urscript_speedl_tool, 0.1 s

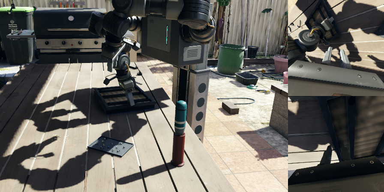R -56 488 1260, 24 97 9, -35 0 94, 28. L -126 275 1109, -14 85 50, -39 42 -82, 26. Base. Camera 543, 1 34 94, 100 -2 0

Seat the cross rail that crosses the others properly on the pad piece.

speedl(in_tool([-0.002, 0.000, 0.021, 0.00, 0.00, 0.00]), a=5) # right
rq_move(190) # right
speedl(in_tool([0.000, 0.000, 0.000, 0.00, 0.00, 0.00]), a=5) # left
rq_move(196) # left
set_base([0.000, 0.000, 0.00])
